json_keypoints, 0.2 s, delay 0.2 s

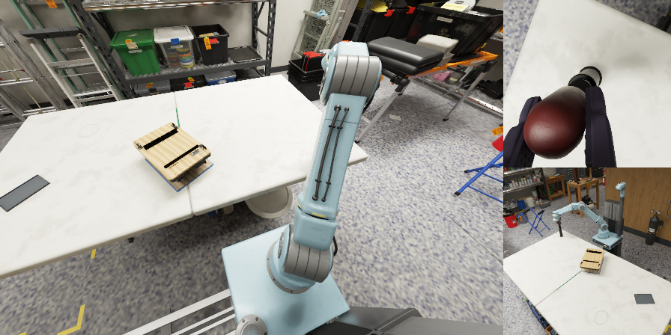R 464 -409 208, -39 -29 -87, -59 81 0, 34. Base. Camera 11 159 608, 59 -21 -78, -34 -94 0
{"arm": {"points": [511.1, -374.2, 312.9, 480.2, -430.6, 208.0, 448.5, -387.1, 207.8]}, "base": [0.0, 0.0, 0.000]}

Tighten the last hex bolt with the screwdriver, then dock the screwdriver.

{"arm": {"points": [510.8, -373.2, 310.0, 477.5, -426.1, 205.1, 451.0, -389.8, 204.8]}, "base": [-0.1, 0.2, 0.000]}
